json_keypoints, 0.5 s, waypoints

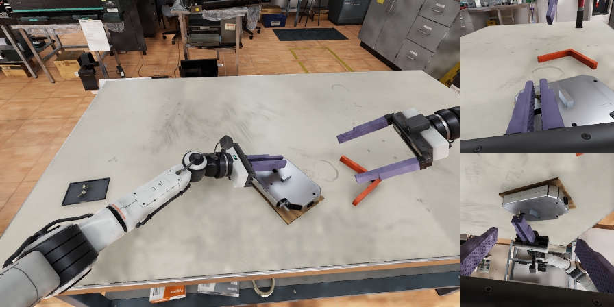R 557 -282 909, -1 85 -53, -100 -1 0, 128. L 608 -123 828, 35 -90 -26, -93 -37 5, 10. Base. Camera 151 4 1309, 71 3 -70, 4 -100 0
{"right": {"points": [557.8, -383.5, 972.5, 630.7, -281.2, 908.8, 483.1, -282.4, 909.0]}, "left": {"points": [566.2, -14.9, 858.9, 594.0, -128.7, 828.9, 621.9, -117.5, 827.3]}, "base": [0.0, 0.0, 0.000]}

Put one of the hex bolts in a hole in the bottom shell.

{"right": {"points": [557.8, -383.6, 972.5, 630.7, -281.3, 908.7, 483.1, -282.5, 908.9]}, "left": {"points": [566.3, -14.8, 849.9, 598.6, -126.8, 819.6, 617.3, -119.3, 818.5]}}
